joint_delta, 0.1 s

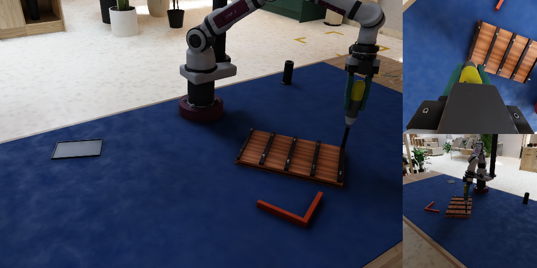R joints -30 47 60 -36 82 50, 486 222 184, 16 -14 -98, -64 -77 0, 33. Camera 1036 -634 653, -72 45 -53, 52 85 1

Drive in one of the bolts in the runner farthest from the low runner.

R500501504503493503490
